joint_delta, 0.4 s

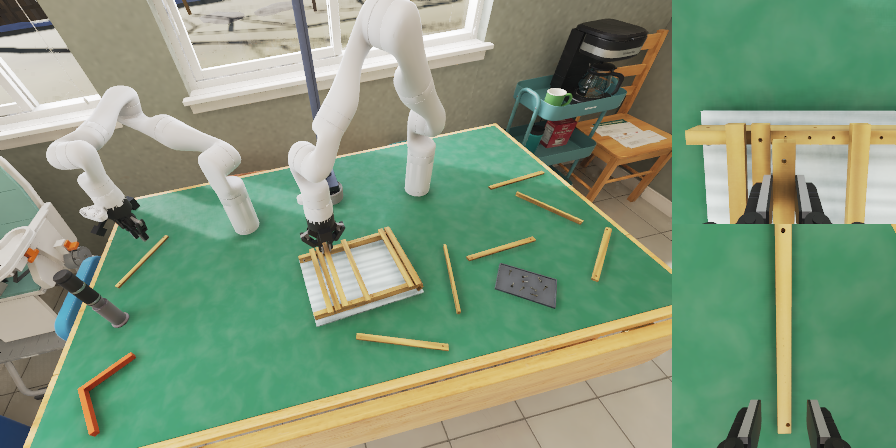R joints -133 76 -100 123 73 91 154, 85 -666 95, 0 0 -100, -57 -82 0, 33. L joints 49 38 -11 96 6 48 114, 315 -70 94, -4 0 -100, -8 100 0, 15. Camera 908 -96 795, -69 8 -72, 21 97 -10

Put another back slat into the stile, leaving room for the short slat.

R543540549493559483474499 L501506499517502472497485
